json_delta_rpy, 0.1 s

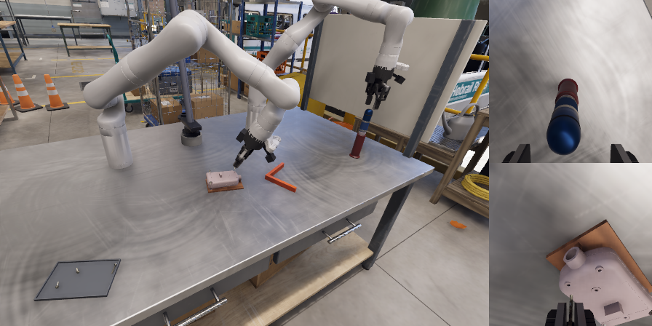R 392 32 90, -39 -26 -88, 58 -81 -2, 6. L 472 635 264, 0 0 -100, 87 -50 0, 63. Camera 1053 -381 554, -71 47 -52, 52 85 6

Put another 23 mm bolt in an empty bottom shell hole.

{"right": {"position": {"x": -0.3, "y": 0.5, "z": -0.8}, "rotation": {"roll": 0.0, "pitch": 0.2, "yaw": 0.0}}}
